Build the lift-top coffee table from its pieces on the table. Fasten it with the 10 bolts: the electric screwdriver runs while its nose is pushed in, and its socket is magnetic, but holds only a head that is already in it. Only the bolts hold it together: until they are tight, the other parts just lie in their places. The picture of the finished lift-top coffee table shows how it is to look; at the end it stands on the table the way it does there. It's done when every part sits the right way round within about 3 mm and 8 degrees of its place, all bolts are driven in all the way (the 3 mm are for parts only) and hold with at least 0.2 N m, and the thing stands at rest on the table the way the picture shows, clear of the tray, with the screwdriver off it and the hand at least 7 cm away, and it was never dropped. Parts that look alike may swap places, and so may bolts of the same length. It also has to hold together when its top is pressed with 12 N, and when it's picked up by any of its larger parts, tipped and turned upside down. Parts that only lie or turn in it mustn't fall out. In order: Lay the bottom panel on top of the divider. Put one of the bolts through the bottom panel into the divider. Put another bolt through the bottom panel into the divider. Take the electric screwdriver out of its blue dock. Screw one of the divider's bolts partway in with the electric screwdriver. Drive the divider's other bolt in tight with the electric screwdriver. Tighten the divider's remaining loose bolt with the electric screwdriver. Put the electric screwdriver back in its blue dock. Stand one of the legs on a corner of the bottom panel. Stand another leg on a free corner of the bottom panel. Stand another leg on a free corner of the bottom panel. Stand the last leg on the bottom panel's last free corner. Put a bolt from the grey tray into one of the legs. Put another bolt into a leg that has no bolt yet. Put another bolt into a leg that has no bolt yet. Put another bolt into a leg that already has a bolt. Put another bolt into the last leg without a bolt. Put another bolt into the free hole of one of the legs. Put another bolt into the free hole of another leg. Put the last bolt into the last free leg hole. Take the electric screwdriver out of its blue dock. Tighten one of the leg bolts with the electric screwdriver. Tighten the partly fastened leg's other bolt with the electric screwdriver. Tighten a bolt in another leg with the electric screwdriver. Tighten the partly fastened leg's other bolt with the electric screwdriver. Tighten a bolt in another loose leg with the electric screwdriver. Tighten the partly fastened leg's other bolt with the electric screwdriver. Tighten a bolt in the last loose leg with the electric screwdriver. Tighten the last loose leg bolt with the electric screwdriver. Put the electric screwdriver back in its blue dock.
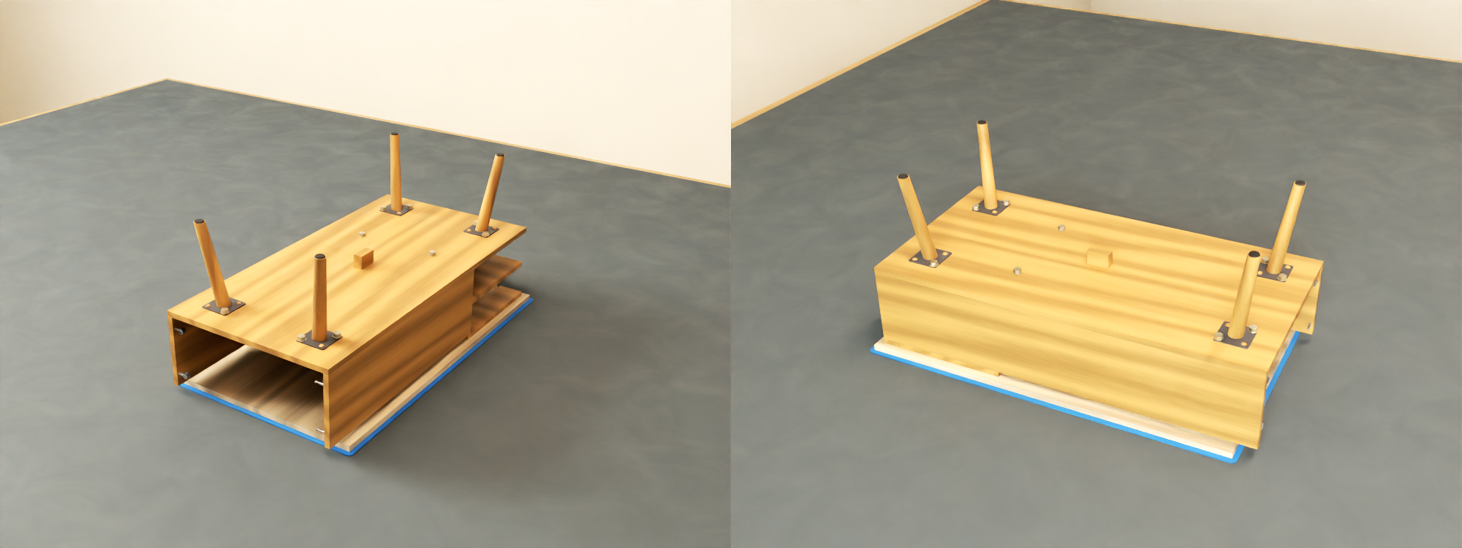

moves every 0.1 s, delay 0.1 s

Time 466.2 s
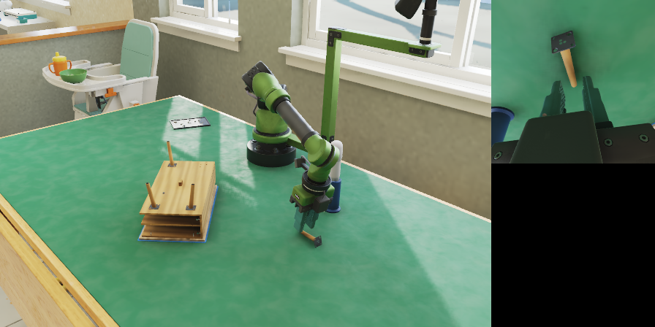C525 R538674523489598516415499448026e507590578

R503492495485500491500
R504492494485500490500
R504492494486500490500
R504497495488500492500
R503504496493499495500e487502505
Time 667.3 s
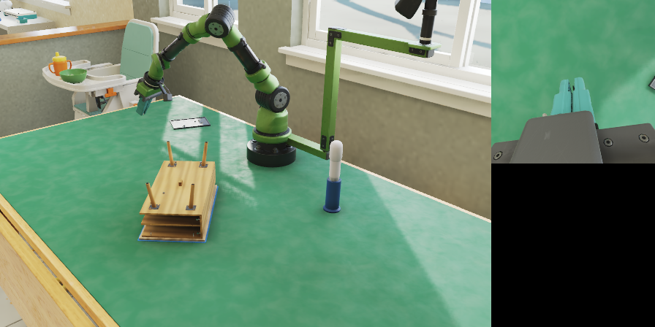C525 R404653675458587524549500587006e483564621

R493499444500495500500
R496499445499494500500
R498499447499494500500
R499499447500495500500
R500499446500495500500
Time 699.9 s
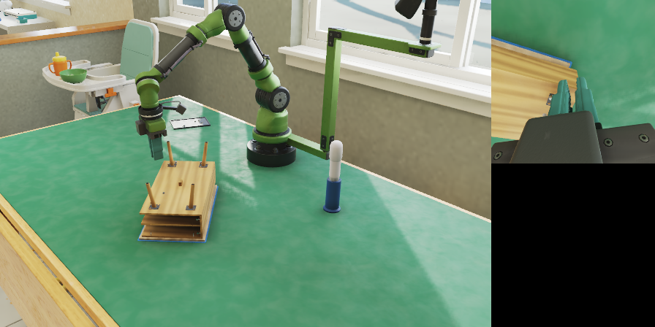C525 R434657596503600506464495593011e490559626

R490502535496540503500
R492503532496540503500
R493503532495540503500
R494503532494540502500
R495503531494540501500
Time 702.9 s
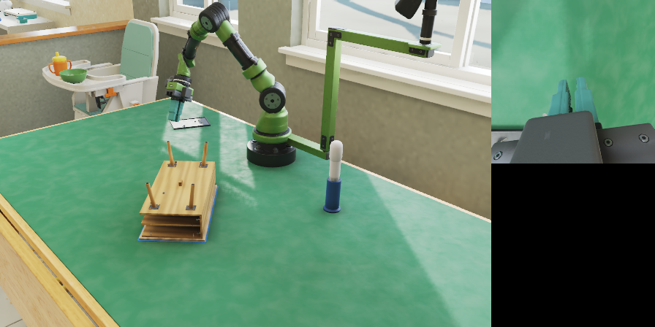C525 R435661683478586454435452442011e475566654

R501500514493518491500
R501500513494515492500
R500500511494514493500
R500500511494514493500
R500501511494513493500
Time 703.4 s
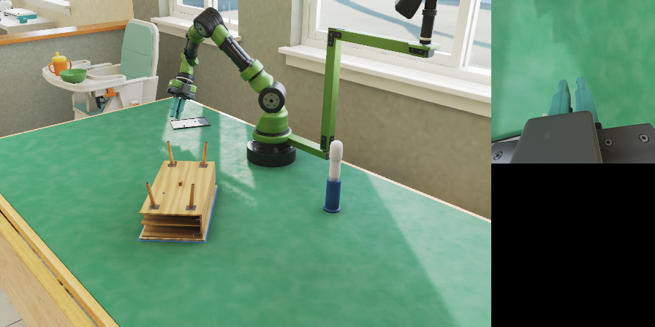C525 R435661690476583450414458472011e471571658

R501501511495512493500
R501500510495511494500
R500500509495511494500
R500501509496511494500
R501501508496510494500
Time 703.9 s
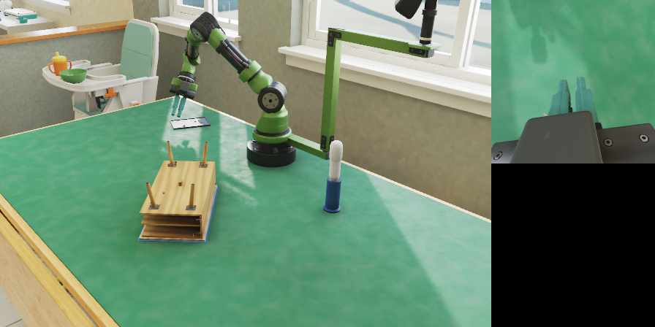C525 R435661696475581447405468496011e468575662

R501502509495510494500e491512504
R501503510495510494500e487516503
R501504511496510494500e486518503
R502503512496510495500e487518504
R502504512495510495500e488519506
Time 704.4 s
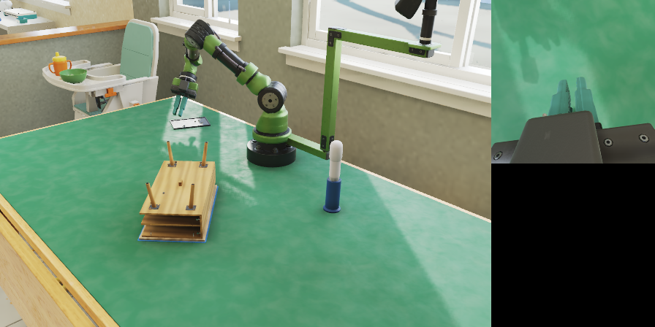C525 R436662701474580445403479516011e462583664

R502504511495509494500e490519507
R502504511495509494500e490519507
R502505511496509495500e491519507
R502506511497507496500
R503506510497505496500e496514508
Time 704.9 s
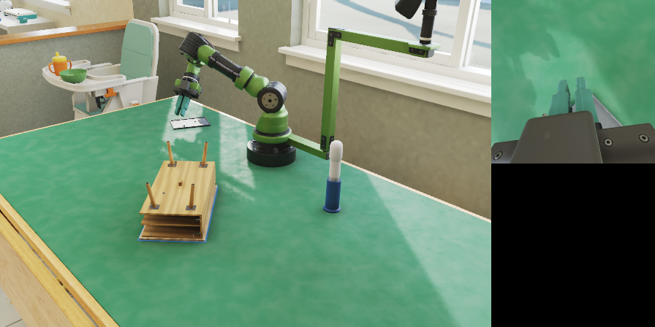C525 R437665707472578443406491533011e457592668

R503506510498504497500
R503507509498504497500e497514508
R502506510498504497500
R502506510498504498500e498513509
R502508509499503499500
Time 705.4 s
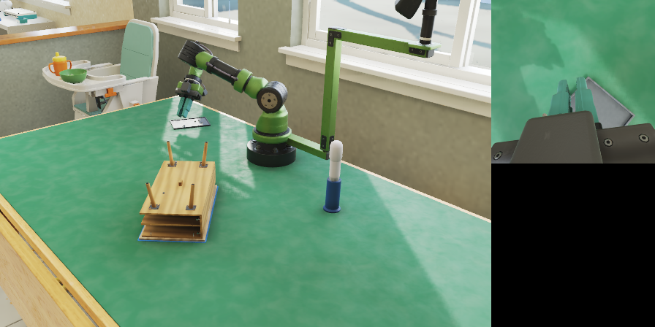C525 R439668713473577442409498541011e456599673

R503511508
R501511505
R500509501
R500505499
hold
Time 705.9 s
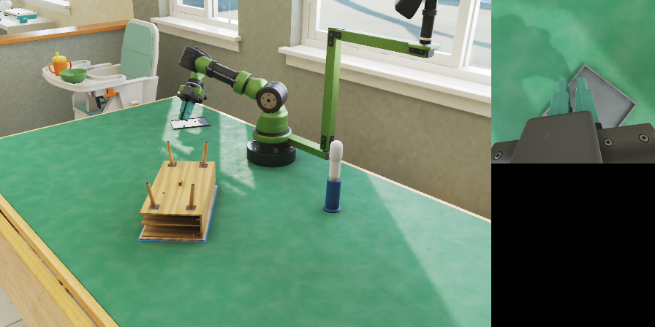C525 R439673715472576442409499542011e455604675

R500500500500500499500
hold
hold
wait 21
R500501500
R500503501500501500500
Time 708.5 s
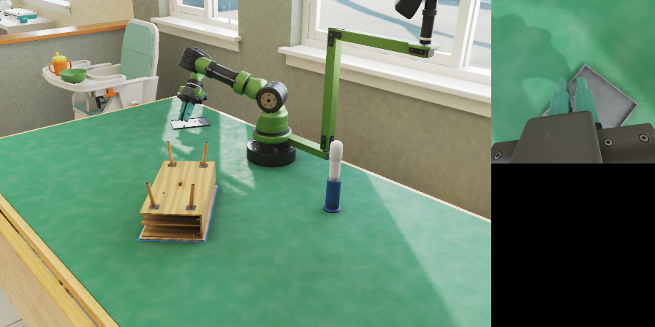C525 R439673715472577442409500542011e455604675

R500505501
R501505500500502500500
R500505500
R499505500500502500500
R499505500
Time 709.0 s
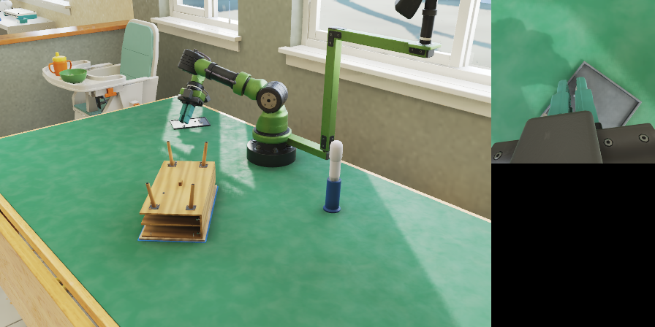C525 R439676716471577443411500545011e454606675

R500504500
R500503500
R500502500
hold
R500501500
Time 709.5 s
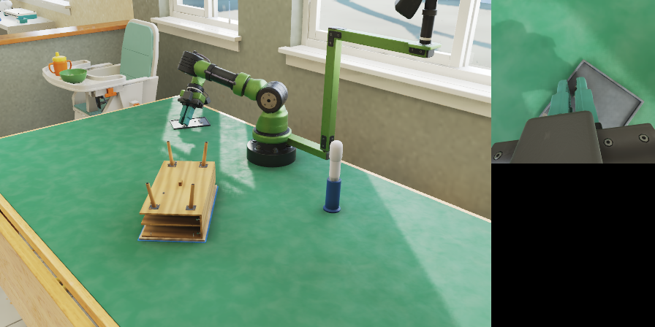C525 R439677716470577443411500546011e454607675

R500502500
hold
R500500500
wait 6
R500500500500500500489
hold
hold
hold
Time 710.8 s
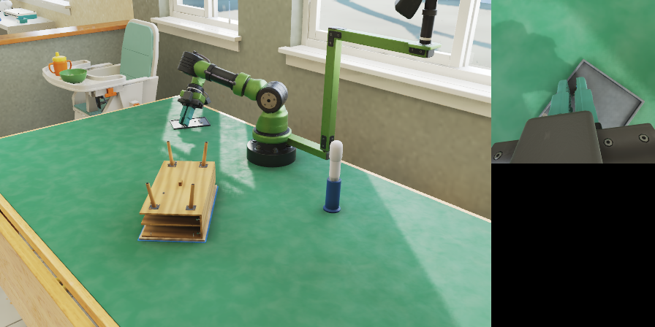C525 R439678716471577443411500546006e454607675

hold
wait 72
R500496500
R500491500
R500482498
R499473495501498501500
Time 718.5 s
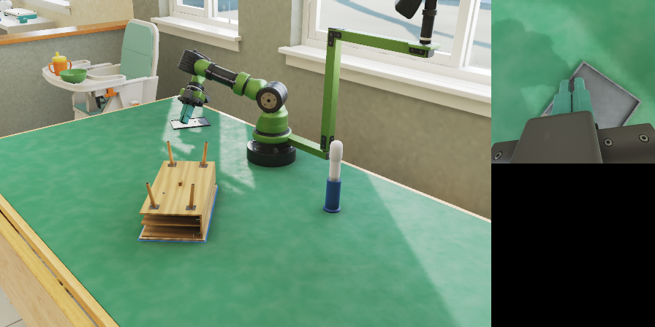C525 R439674715470577443411500546006e455604674

R497461490503495504500
R497453486504491507500
R497449482507486511500
R498450481509482515500
R498452481512477519500
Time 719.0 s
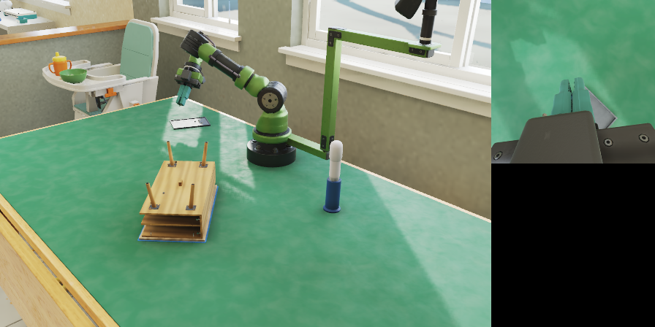C525 R438649707469578446406480526006e461583664

R498454482514473521500
R497455480516471522500
R495457476517470523500
R492463471517469523500
R489470467517469522500
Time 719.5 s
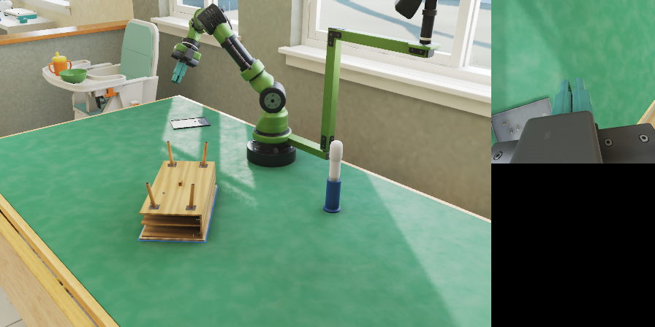C525 R435626695464580452424444466006e478563650

R485479462518470521500
R482488458518470520500
R481495456518469520500
R481499456519469520500
R484502455520470520500
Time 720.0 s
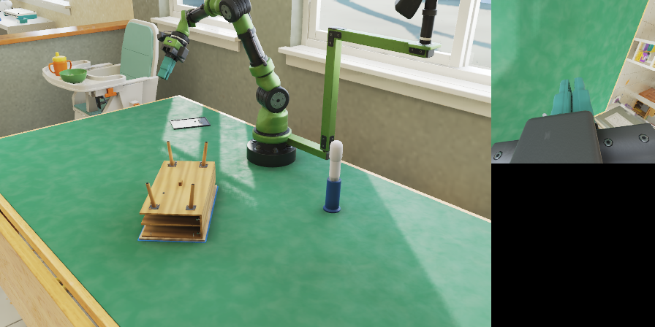C525 R426620673459581457482447417006e497554638

R488503453520470519500
R492503453520470518500e552488527
R495503453521469517500
R496501453521469517500
R498499454522469517500
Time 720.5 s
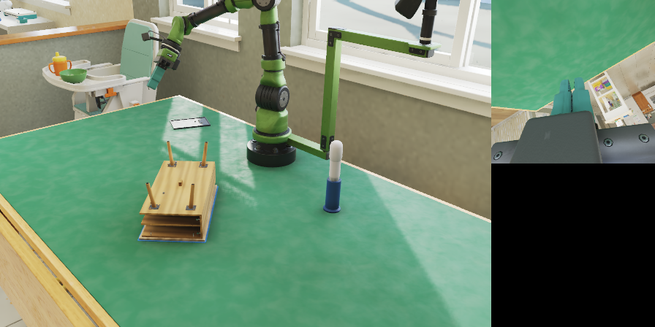C525 R422622647455581464545486412006e520549653

R500498455522469517500
R502498454522469516500
R505499452523469515500
R507499451523469515500
R510498451523469514500
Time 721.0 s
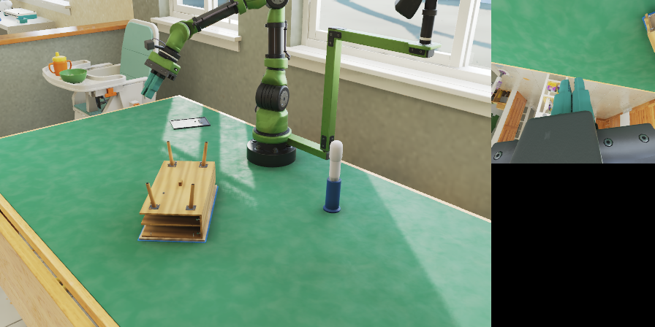C525 R424621622449581471582536456006e525550657

R514496453523469514500
R519496455524470513500
R524497457524470512500
R526497460524470511500
R527497462523471511500
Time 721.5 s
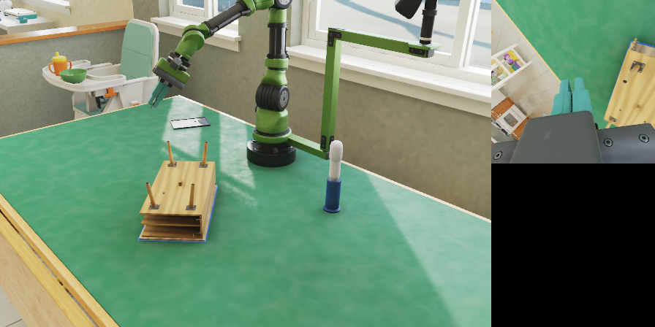C525 R434619598445580477576560526006e526550655

R528499466522474509500
R527500469521476508500
R526503472519478507500
R524507474518480506500
R522509476517481506500
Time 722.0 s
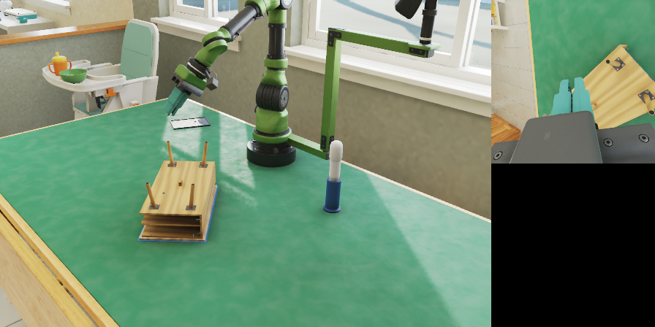C525 R449620581442579483544549575006e525549651

R521511477516482506500
R519515479516482505500
R518518481515483504500
R517520482514484504500
R515522483514485504500
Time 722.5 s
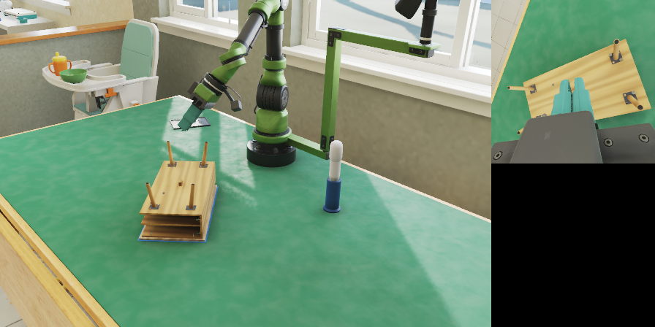C525 R459628570439578486512527596006e522549642

R513524484513487503500
R512526485511488503500
R511526486509490502500
R511526488508492502500
R511526489506493502500
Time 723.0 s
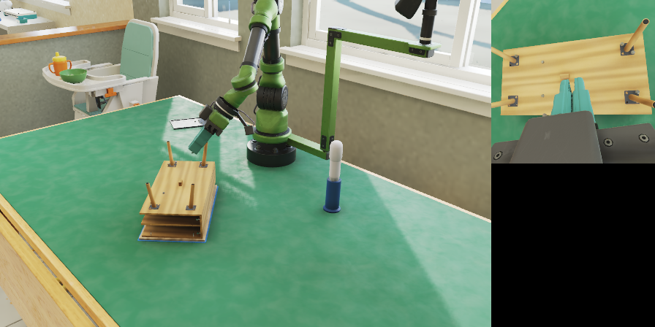C525 R465642563438577489491507599006e518551629

R510527490505494501500
R509526490504496500500
R507523491502498500500e500508477
R504519495
R502514498500499500500
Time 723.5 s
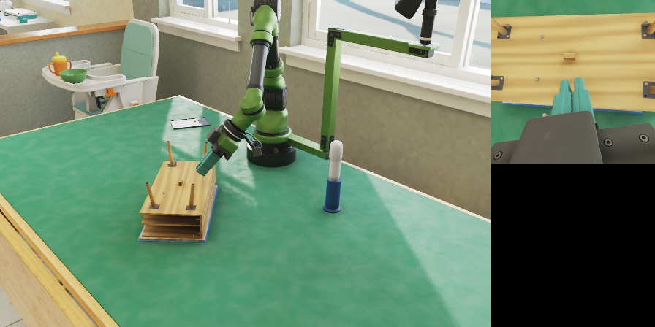C525 R469655558437577490485501599006e516554617

R500510500
R500507500
R500505500
R501504500500500501514
R500502500500500500505
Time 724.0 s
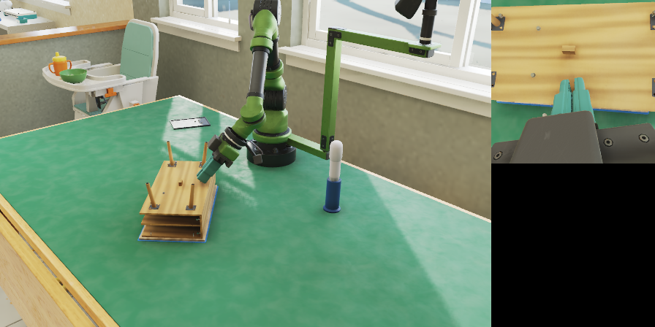C525 R470659558437577489484500599006e516556614

R500501500
R500500500500500500500
hold
hold
hold
hold
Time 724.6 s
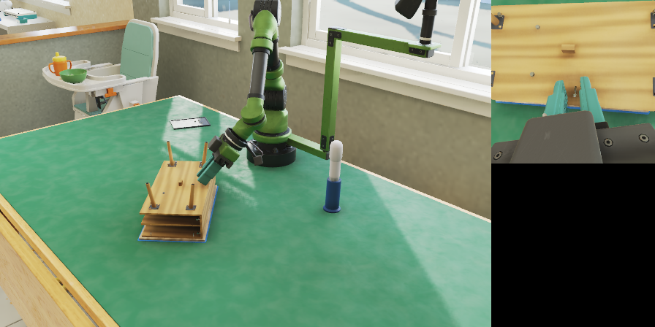C525 R470659558437577490484500599020e516556614

hold
hold
hold
R500499500500501502500
R500499500500502504500
R500499500500502506500
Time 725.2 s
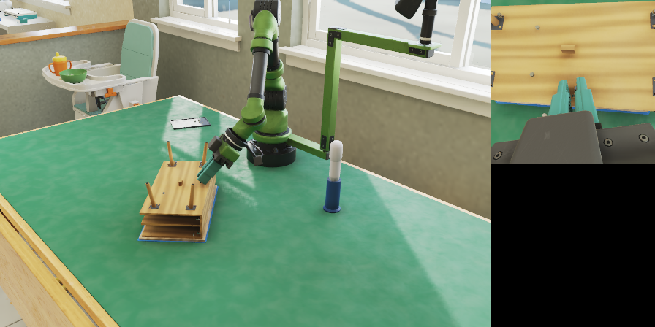C525 R470659558436576490485500599011e516556613

R501499501500502507500
R501498501499503509500
R501499500499504510500
R501499500499504510500
R500500500500503510500
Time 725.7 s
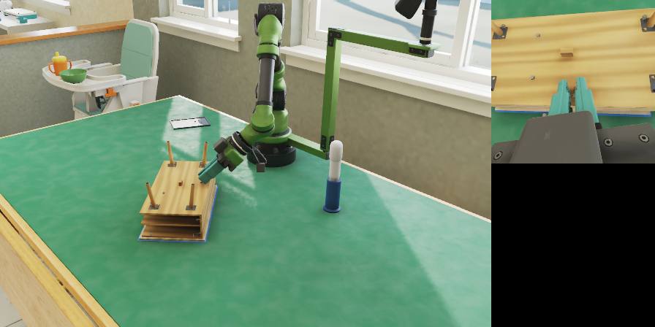C525 R470658558424565494491499600011e520559607

R500500500500503511500
R500499501499504511500
R501499501499504511500
R501500500500504511500
R501500500500504511500
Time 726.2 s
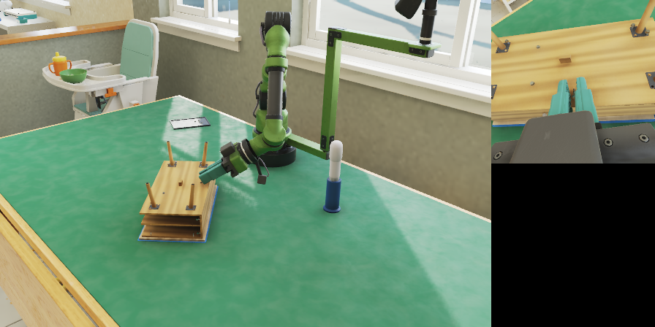C525 R470658559413549499498499600011e524564598

R500499500499504512500e506514483
R501499500499504512500e503515482
R501499500499504512500e502516482
R501501501500502508500
R501502500500501503489e496505495
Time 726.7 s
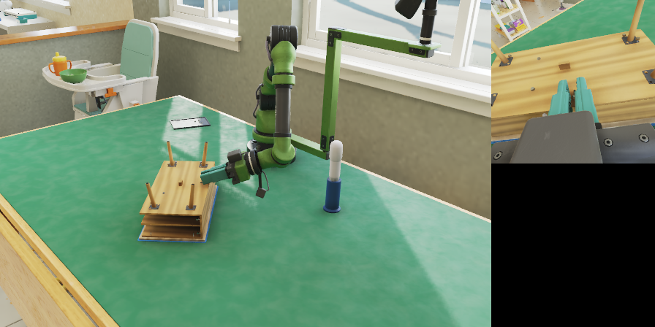C525 R471658559404529505505500600011e527572590

R500501500
hold
hold
hold
hold
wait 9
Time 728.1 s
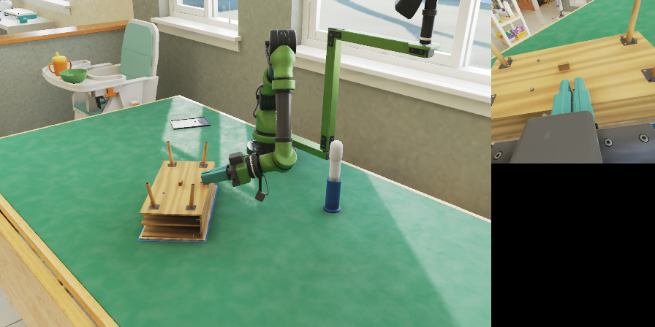C525 R471658559404528505506500600006e525572589

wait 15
R500498500
R500495500
R499492498501500499500
R497489495501500498500
R494487488505498493500
R491486480511496486500
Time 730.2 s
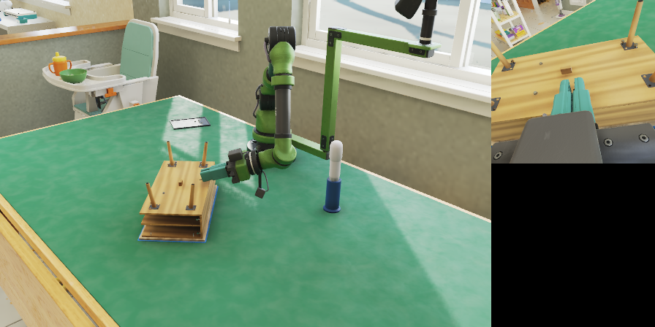C525 R470654557405530506505498600006e524568593

R490487477515494480500
R491487477516492478500
R492488477515490477500
R492490477515489476500
R491493476515488477500
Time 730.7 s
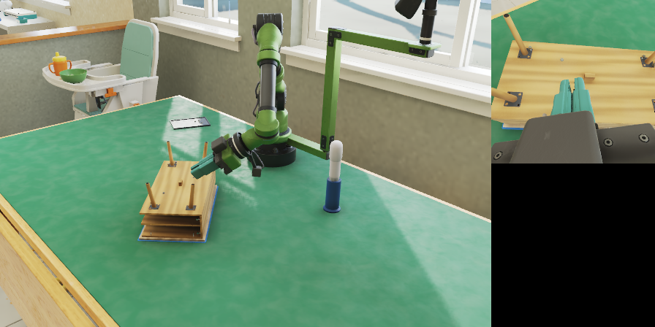C525 R465647545422563506486473595006e514562602

R491494476513487477500
R492496476512486476500
R492497475511485476500
R494499475510484477500
R495500476508483477500
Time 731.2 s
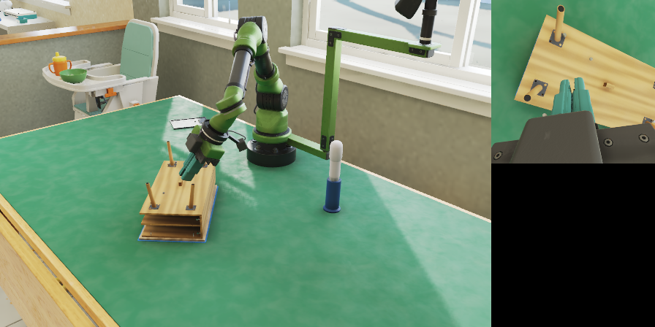C525 R461645532455589508450467580006e502568598

R496502476506482476500
R496504475505482476500
R498508478503483478500
R500512483501484481500
R504517490500487485500
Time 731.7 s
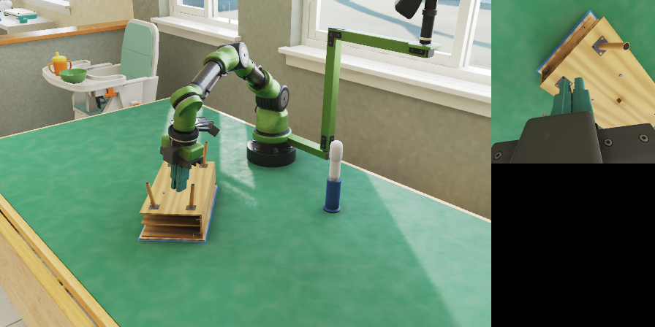C525 R459647520493599508418490556006e489587587

R506521496500492490500
R506519502500496495500
R505514506
R504508506
R502504505
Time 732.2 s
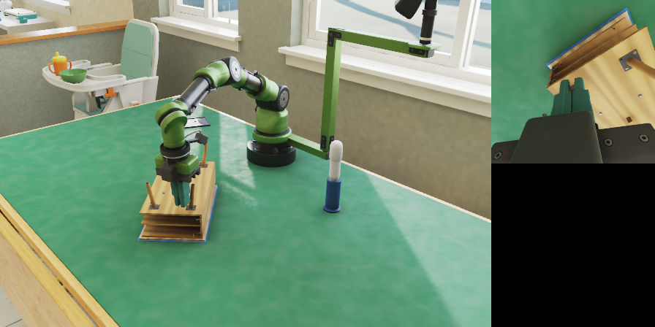C525 R462656519505600508412501547006e486589587

R501502503
hold
hold
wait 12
R499501500
R499502500
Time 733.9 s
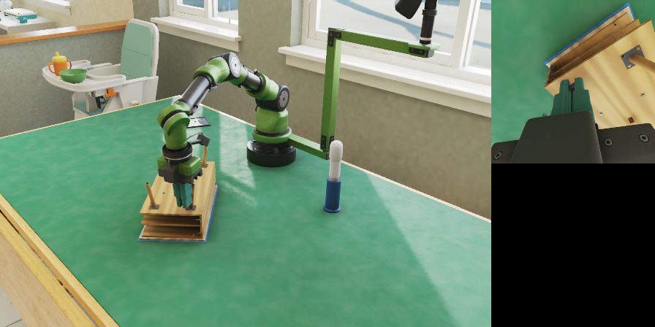C525 R463657520505600508412501547006e486588588

R499503500
R499504500
hold
R500502499
R500502499
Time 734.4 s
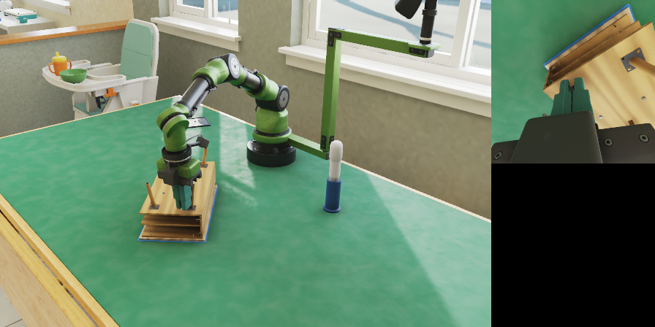C525 R462658520505600508412501547006e486589588

hold
hold
R500501500
hold
R500501501
R500501501
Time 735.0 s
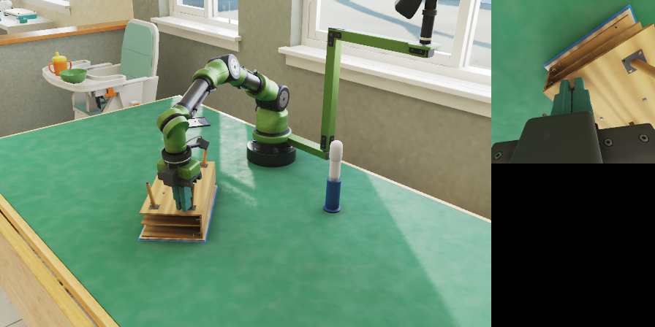C525 R462659520505600508412500547006e486589588

R500502500
R500503500
R500503501
R500503501
R500503501501500499500
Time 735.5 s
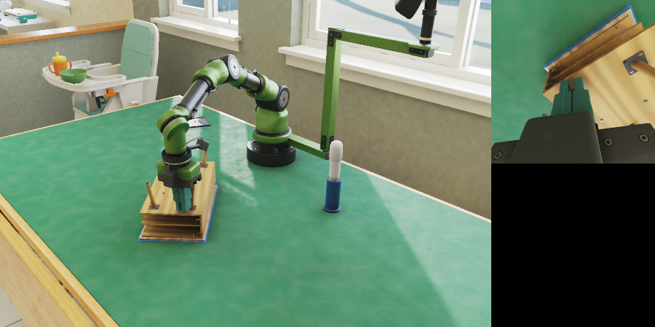C525 R462660520505600508412501547006e485589588

R500503501
R500503501
hold
R500502501
hold
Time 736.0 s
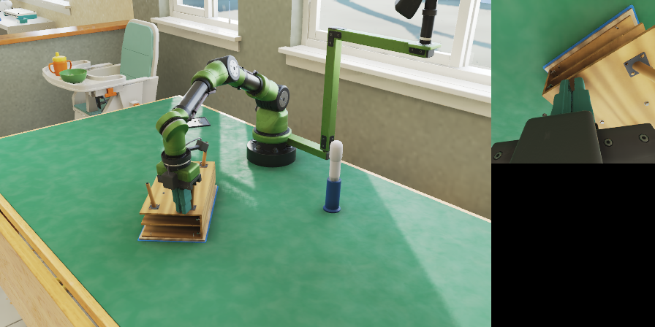C525 R462661520506599508412501547006e485590587

hold
hold
R500502501500500500514
R500501501500500500505
hold
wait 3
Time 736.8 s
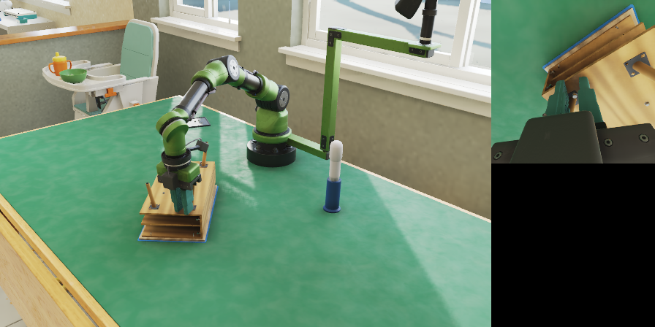C525 R462661520506599508412501547014e485590587

hold
hold
hold
hold
hold
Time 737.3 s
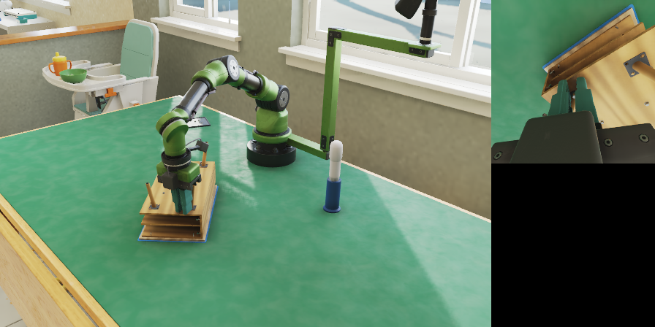C525 R462661520506599508412501547011e485590587

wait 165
R499498499
R498496498
R497493496
R496490494
R494489499
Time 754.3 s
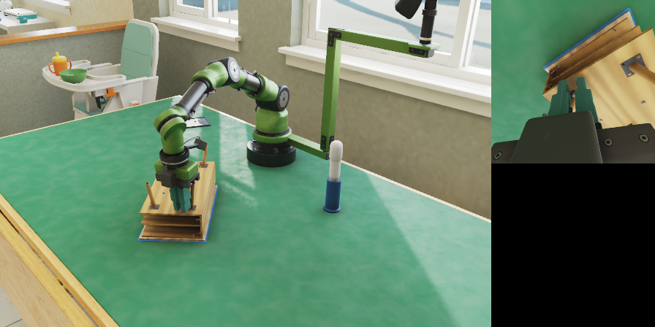C525 R461658519506599508412501547011e486592586

R491490512
R487490526500501501500e490475523
R484491539500502501500
R482492547500503502500
R480494550500505502500
